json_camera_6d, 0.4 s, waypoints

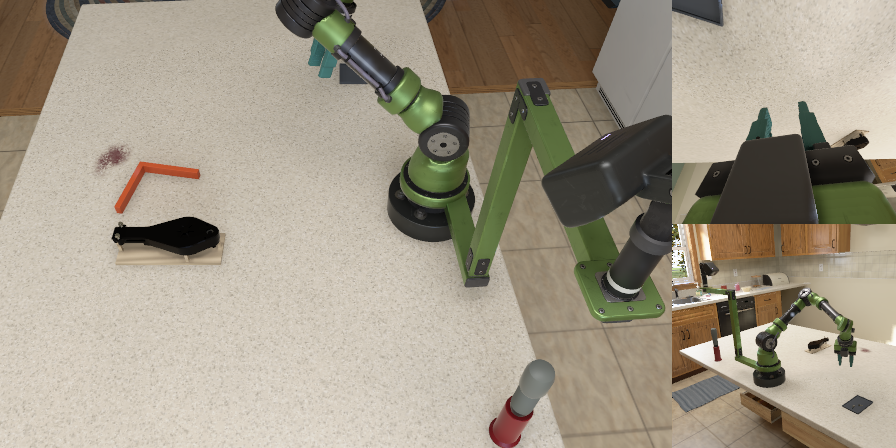R -35 -350 1296, -30 73 62, 46 67 -57, 40. Camera 891, 0 -64 -77
{"arm": {"position": [-0.035, -0.350, 1.296], "rotation": [0.835, -0.117, 0.537, 0.464, 0.674, -0.574], "gripper": 0.040}}

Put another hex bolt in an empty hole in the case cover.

{"arm": {"position": [0.067, -0.394, 1.412], "rotation": [0.954, -0.193, 0.230, 0.297, 0.730, -0.616], "gripper": 0.040}}
